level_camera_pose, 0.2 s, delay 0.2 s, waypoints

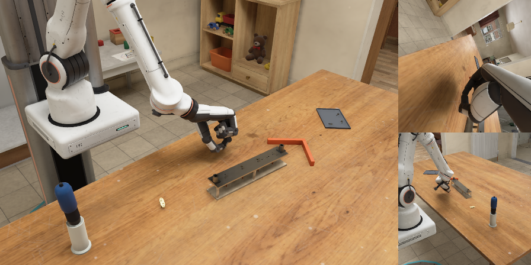R 94 683 947, 41 88 -23, 66 -12 74, 0, tips 25 59 155, 27 74 156, 9 63 91, -14 60 82, -30 59 74. Base. Camera 717, 1 55 84, 100 -1 0
R524671487541588477566488574000t500500500i500500500m500500500r500500500l500500500 B500500500

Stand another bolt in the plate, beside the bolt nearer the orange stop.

R521673490532595497554484582001t501503499i501498499m500500501
